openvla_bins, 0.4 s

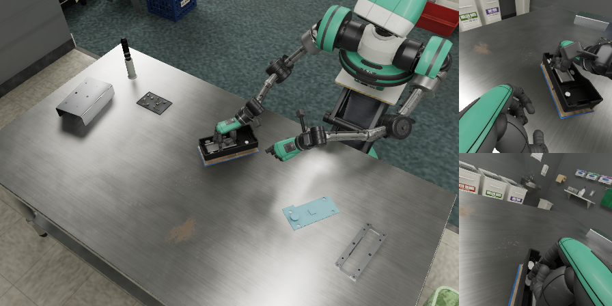R -35 -21 1674, -23 85 48, -93 -6 -35, 0, tips 21 44 80, 17 48 125, 7 44 74, -10 40 66, -22 39 59. L 191 -24 1603, -12 4 99, 91 -39 12, 16, tips 17 -25 107, 17 -69 108, 6 -43 74, -9 -40 66, -22 -39 60. Base. Camera 1349, -1 -63 -77

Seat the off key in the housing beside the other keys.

128 130 130 128 128 128 0 128 128 128 128 128 128 128 128 128 128 128 128 128 128 128 128 128 128 128 128 128 42 128 128 128 128 128 128 128 128 128 128 128 128 128 128 128 128 128 128
